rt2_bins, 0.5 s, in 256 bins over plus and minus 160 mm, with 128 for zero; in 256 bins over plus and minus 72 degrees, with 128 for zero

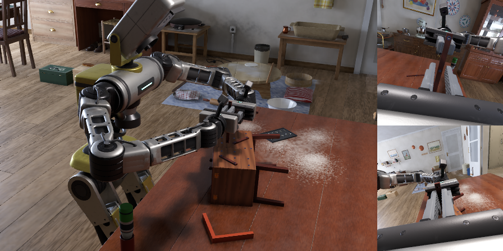R 410 -13 355, 1 100 -1, 100 -1 0, 9. L 411 7 312, 0 -100 -1, -100 0 0, 20. Base. Camera 767 -1263 885, -33 85 -41, 93 38 2

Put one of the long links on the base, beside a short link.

0 128 128 128 128 129 129 202 128 128 128 128 128 128 255 128 128 128
